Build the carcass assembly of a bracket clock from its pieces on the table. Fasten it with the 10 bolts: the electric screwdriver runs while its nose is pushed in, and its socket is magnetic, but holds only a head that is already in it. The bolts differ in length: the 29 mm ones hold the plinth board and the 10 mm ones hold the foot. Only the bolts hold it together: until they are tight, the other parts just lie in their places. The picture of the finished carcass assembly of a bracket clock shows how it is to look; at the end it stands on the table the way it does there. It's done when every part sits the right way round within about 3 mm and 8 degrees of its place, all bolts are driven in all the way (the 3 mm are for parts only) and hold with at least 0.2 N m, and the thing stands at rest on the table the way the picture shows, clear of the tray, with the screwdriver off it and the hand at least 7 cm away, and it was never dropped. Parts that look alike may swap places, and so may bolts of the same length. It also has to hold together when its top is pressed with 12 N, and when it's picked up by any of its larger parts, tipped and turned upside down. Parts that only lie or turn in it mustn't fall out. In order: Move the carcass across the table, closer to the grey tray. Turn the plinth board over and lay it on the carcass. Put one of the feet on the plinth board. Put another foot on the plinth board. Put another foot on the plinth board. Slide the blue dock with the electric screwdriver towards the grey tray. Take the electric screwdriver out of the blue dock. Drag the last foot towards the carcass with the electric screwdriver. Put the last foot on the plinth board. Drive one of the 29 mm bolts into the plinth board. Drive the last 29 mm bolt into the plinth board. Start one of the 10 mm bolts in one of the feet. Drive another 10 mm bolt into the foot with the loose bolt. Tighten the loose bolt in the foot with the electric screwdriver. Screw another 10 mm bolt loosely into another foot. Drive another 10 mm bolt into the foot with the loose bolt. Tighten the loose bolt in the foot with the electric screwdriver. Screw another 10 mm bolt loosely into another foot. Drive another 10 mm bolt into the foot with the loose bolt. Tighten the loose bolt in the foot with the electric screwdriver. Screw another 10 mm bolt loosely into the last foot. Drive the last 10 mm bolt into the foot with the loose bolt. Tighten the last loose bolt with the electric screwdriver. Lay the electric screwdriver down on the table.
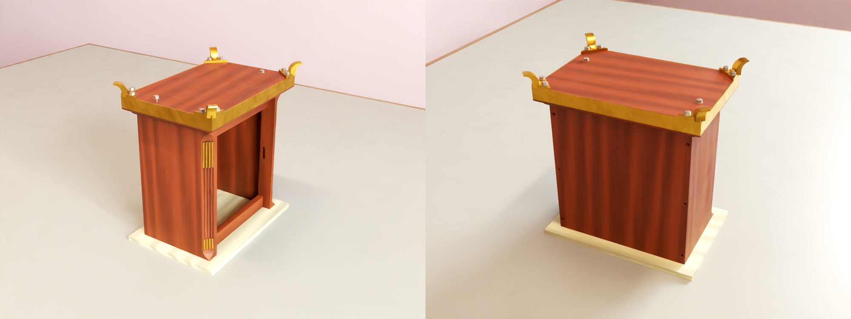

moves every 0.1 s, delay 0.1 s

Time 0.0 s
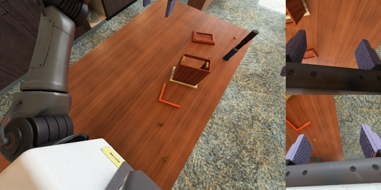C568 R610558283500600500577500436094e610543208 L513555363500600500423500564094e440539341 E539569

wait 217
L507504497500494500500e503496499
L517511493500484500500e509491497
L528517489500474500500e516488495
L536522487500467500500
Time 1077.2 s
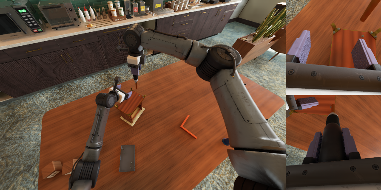C554 R490588354499600500529500596034e565551324 L469624351539553575581519445076e435633243 E473554

R479483458e489487497 L498494451500517535460
R476486459 L498501451499519535460
R476488463 L498507450497520535460
R480491471 L497515450496521534500e467487488
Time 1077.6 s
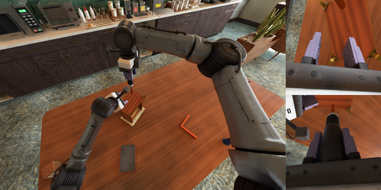C554 R482580337499600500529500596034e562546323 L468620330525569568547554430040e420630238 E473554

R486495481 L498522451495522532500
R493497491 L498528452493523530500
L499532454492522527500
L498535457491521525500e482494488
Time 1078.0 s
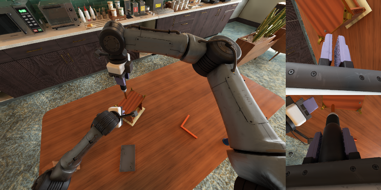C554 R476578328499600500529500596034e557544322 L467628310509581558495559419009e408626233 E473554

L498538460491521523500
L498540462490521521500
L499541464490520519500
L499542466490518518500e495501491
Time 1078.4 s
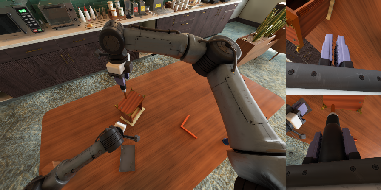C554 R476578328499600500529500596034e557544322 L466644292496588547453540421009e401624227 E473554

L499543468490517516500
L498545470490517515500
L498545471490516513500e500506493
L499541475492513511500
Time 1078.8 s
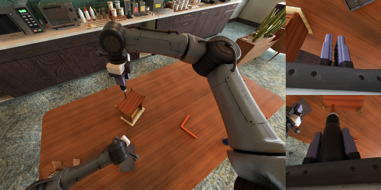C554 R476578328499600500529500596034e557544322 L465662279485592537427515434009e400626223 E473554

L499536481494510508500
L500529489496506504500
L500521496
L500511500
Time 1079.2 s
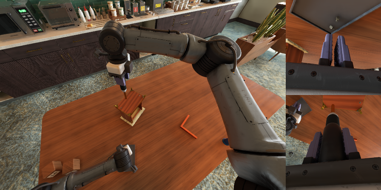C554 R476578328499600500529500596034e557544322 L465678270479593531417500445009e401629220 E473554

L500503501500500500500
hold
hold
hold
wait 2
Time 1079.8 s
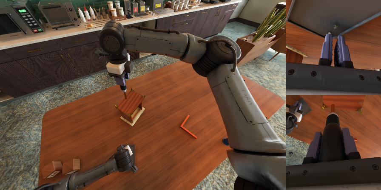C554 R476578328499600500529500596034e557544322 L465680270479593531416499445009e401630219 E473554

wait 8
L500502500e500498503
L500506501
L500509502500501500500
L500509501
L499507500
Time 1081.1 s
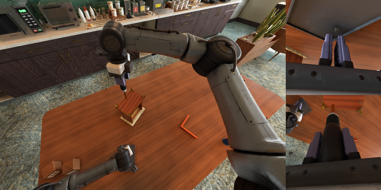C554 R476578328499600500529500596034e557544322 L465683271479593531416499446009e402630220 E473554

L499506500
L500505500
hold
hold
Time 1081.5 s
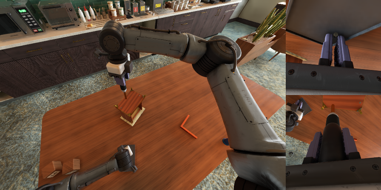C554 R476578328499600500529500596034e557544322 L465685270479593531416499446009e402631219 E473554

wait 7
L499500501
hold
L499500501
hold
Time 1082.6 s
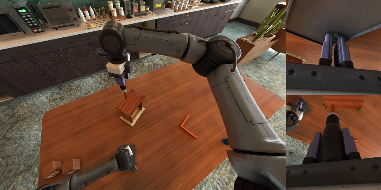C554 R476578328499600500529500596034e557544322 L465685271479593531416499446009e402631219 E473554

hold
hold
hold
hold
hold
hold
hold
hold
L500500500
L500500499
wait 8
L500500500500500500497
hold
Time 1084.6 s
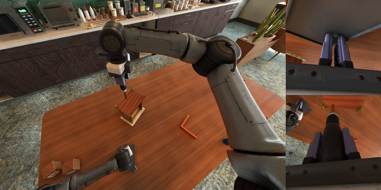C554 R476578328499600500529500596034e557544322 L465685270479593531416499446009e402631219 E473554

hold
L500500500500500500497
hold
hold
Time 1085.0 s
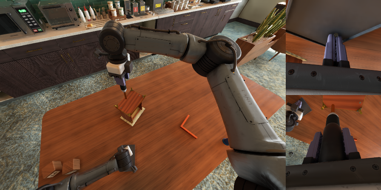C554 R476578328499600500529500596034e557544322 L465685270479593531416499446001e402631219 E473554

L500500501
hold
hold
L500500500500500500504
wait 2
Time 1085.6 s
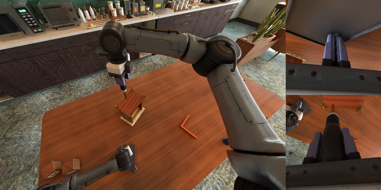C554 R476578328499600500529500596034e557544322 L465685270479593531416499446002e402631219 E473554

hold
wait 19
L500500501500500500509
L500493501
L500482502501499499500
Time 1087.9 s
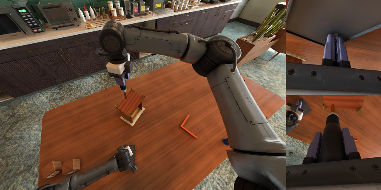C554 R476578328499600500529500596034e557544322 L465685270479593531416499446002e402631219 E473554

L499475507504493495500
L499475515509485488509e494497495
L499476521512479482500
L499475525514476478500
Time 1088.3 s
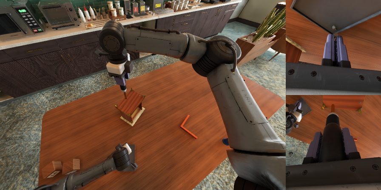C554 R476578328499600500529500596034e557544322 L465677274483592535423510438002e400630218 E473554

L499474527514474476500
L498473528513474474500e500507486
L498473528512475473500
L499473527511476472500
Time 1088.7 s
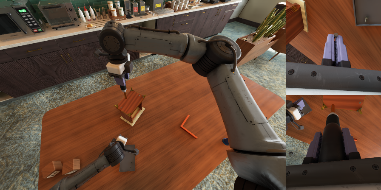C554 R476578328499600500529500596034e557544322 L464666284499587549460545420002e399632212 E473554

L500474526509477471500e507511490
L500473527508478469500
L499473527506479468500
L498473527505480467500e513512497
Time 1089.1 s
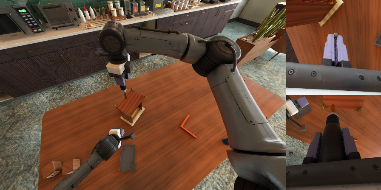C554 R476578328499600500529500596034e557544322 L464655296515576563512562422002e402637208 E473554

L499472527504481467500e524519497
L499472527502483466500e543529496
L500473526500484465500e556532500
L499473526499485464500e561527506
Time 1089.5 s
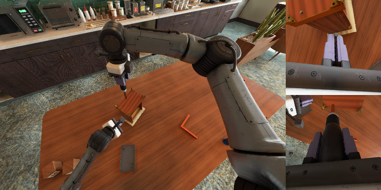C554 R476578328499600500529500596034e557544322 L463643307531562572560546435002e413645207 E473554

L497471528499487466500e558517516
L497468531499490470500e554507527
L499470532499494479500
L503475531499497491500e522490533
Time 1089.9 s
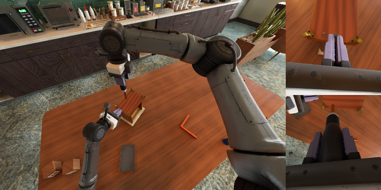C554 R476578328499600500529500596034e557544322 L462631319544545578585508448002e437653213 E473554

L505485527e522489528
L508493523
L508499515
L504500506
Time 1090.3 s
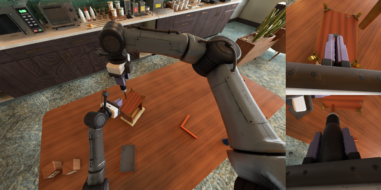C554 R476578328499600500529500596034e557544322 L465624331545542579587500450002e446649225 E473554

L500500501
hold
hold
hold
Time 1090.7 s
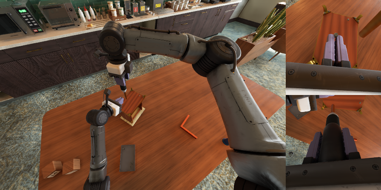C554 R476578328499600500529500596034e557544322 L466624332545542579587500450002e447648227 E473554

hold
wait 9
R497499502
R490499507
R483499510
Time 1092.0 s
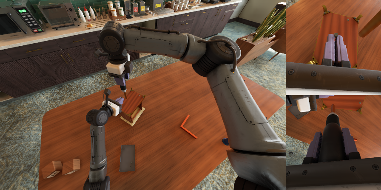C554 R476578328499600500529500596034e556544322 L466624332545542579587501450002e447648227 E473554

R481498511
R484498509
R492499505
hold
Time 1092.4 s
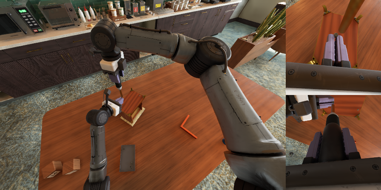C554 R469578332499600500529501596034e549545321 L466624332545542579587501450002e447648227 E473554

hold
hold
hold
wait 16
R500502500
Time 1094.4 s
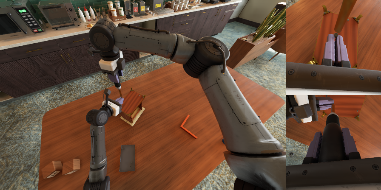C554 R468578333499600500529500596034e548545321 L466624332545542579587501450002e447648227 E473554

R500506500
R500507500
R500505500 L500499500
R500503500
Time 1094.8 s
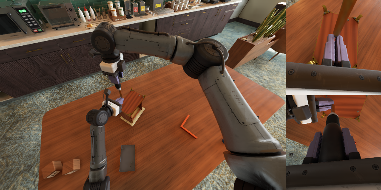C554 R468581332499600500529500596034e549546322 L466624332545542579587501450002e447648227 E473554

R500502500
R500502500e501498500
R500503500 L500499500501500499500e504501500
R500503500
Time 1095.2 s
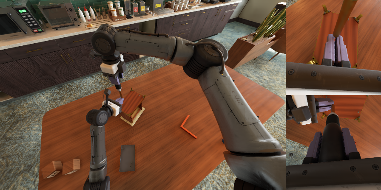C554 R468582332499600500529500596034e549546322 L466624332545542579587501450003e447648227 E473554

R500503500 L500499500501500500509
R500502500 L500498501504500498500
L500499502508500495500
R500503500 L501499502511500494500
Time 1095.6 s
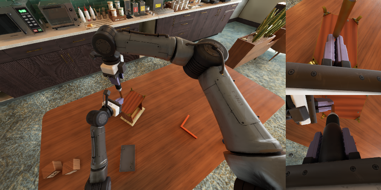C554 R469582332499600500529500596034e549546322 L466624332546538580587500450003e448649226 E473554

R500504499 L501499502512500494500
R500504500 L501498502512500493500
R500504500 L501498502512500493500
L502498502512500493500
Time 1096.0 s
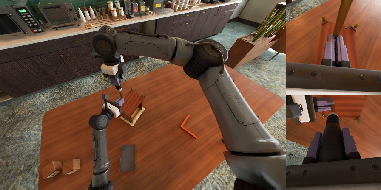C554 R469583332499600501529500596034e549547322 L466624333549520585587500450003e451651222 E473554

L501498502512500493500
L500498502509500495500
hold
R500503500
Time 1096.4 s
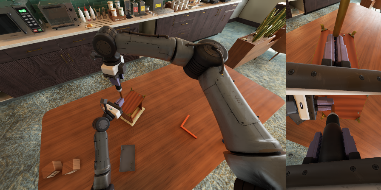C554 R469583332499600501529500596034e549547322 L466624334550504587587500450003e452653219 E473554

hold
R500501500
R500498500
R500497500
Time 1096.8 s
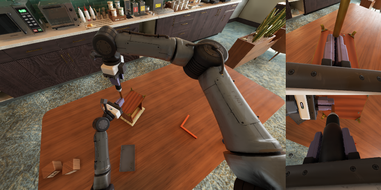C554 R468583332499600500529500596034e549547322 L467624334550504587587501450003e452653219 E473554

R500500500500500500500 L500501500
L500501500
hold
hold
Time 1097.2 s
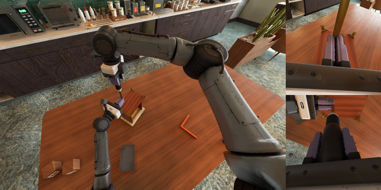C554 R468582332499600500529500596034e549547322 L467624334550504587587500450002e452653219 E473554

hold
hold
hold
hold
hold
hold
R500500501
L500499501
hold
hold
L500499500
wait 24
L500499500500500500518
hold
hold
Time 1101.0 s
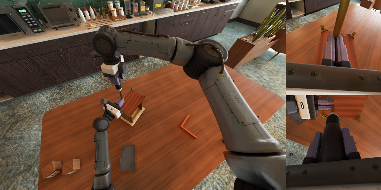C554 R468582332499600500529500596034e549547322 L467624334550504587587500450002e452653219 E473554

hold
hold
hold
R500499500 L499501499500500500540
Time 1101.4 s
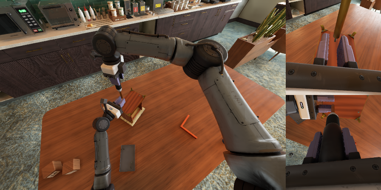C554 R468583332499600500529500596034e549547322 L467624334550504587587500450020e452653219 E473554

R498500499 L494499491499500501540
R494502498 L488497484497500502540
R487511494 L481499488490500505540
R482520491 L477504497484500509540
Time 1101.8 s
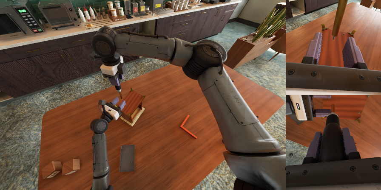C554 R468583332499600500529500596034e548547322 L464623330550507587587501450047e451654217 E473554

R479525491 L480517502486500508538
R480525492 L487531502492500504500
R488523493 L495531500
R496519497 L499521500
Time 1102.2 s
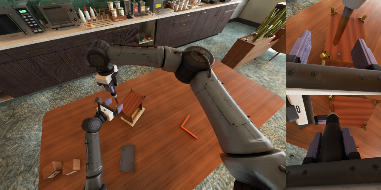C554 R459593329499600500529500596034e541552321 L456630330548526584587500450083e444652218 E473554

R499510500 L500512501
L500508501
hold
hold
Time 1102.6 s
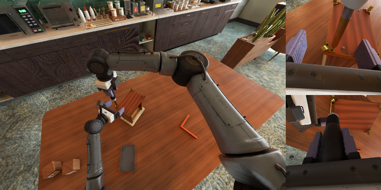C554 R458599328499600500529500596034e540555321 L456636330548527584587500450094e445653216 E473554

hold
hold
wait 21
R499503501
R499507501e499501500
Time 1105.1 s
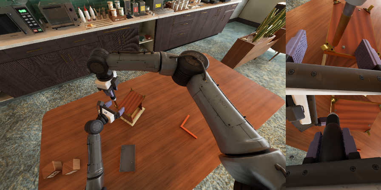C554 R458599328499600500529500596034e540555321 L456637330548527583587500450094e445653216 E473554

R499507500
R499504499
R499503500
R500503500
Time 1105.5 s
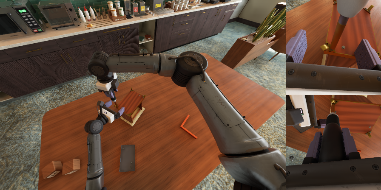C554 R458602328499600500529500596034e540556321 L456637330548527583587500450094e445653216 E473554

R500502500
R500502500
hold
hold
hold
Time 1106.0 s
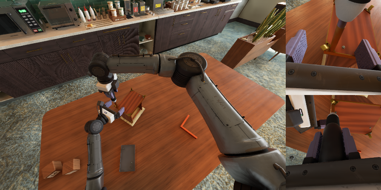C554 R458603328499600500529501596034e539557322 L456637330548527583587500450094e445653215 E473554

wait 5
R499500500
hold
R499500499
R500500499
hold
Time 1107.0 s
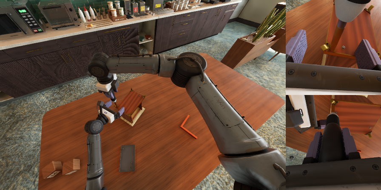C554 R457603328499600500529500596034e539557321 L456637330548527583587500450094e445653216 E473554

R501500500
R501500500
R501500501
hold
